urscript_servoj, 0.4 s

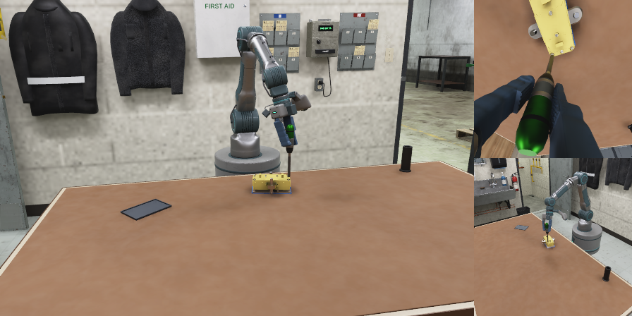R joints -34 11 106 15 49 -46, 445 338 196, 9 29 -95, -95 32 1, 30. Torso joints 17. Base. Camera 1818 651 550, -89 -35 -28, -36 93 -2
servoj([-0.5960, 0.1982, 1.8561, 0.2587, 0.8495, -0.8001])
rq_move(171)
set_torso([0.017])
set_base([0.000, 0.000, 0.0000])

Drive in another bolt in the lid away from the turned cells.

servoj([-0.6080, 0.1515, 1.8492, 0.2364, 0.8962, -0.7405])
rq_move(254)
